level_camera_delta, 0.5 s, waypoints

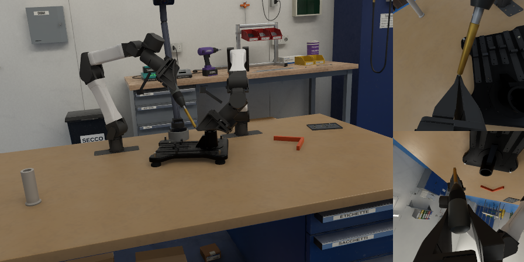R -100 209 1418, 74 56 -37, 9 46 88, 37. L -12 346 1335, -72 68 -10, 24 39 89, 1. Camera 1251, -2 26 97, 100 6 0

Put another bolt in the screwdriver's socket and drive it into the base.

R500498499498496502490 L500498500500500501499
